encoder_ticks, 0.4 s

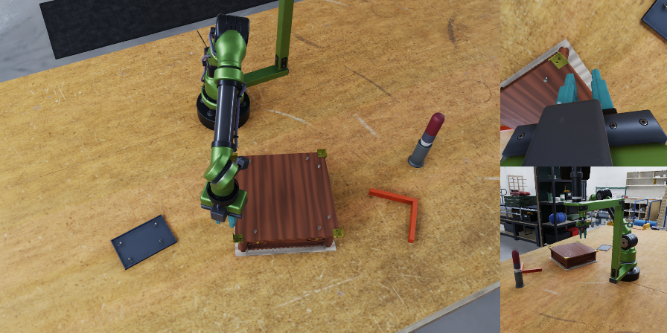R joints 10 33 -17 84 -12 80 -10, 437 -167 134, -5 4 -100, -66 -75 0, 25. Camera 943 -341 1097, -53 24 -81, 41 91 1
2158,2428,1853,3000,1914,2962,1932,25

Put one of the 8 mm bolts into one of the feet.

2303,2458,1896,3013,1885,2916,1595,25
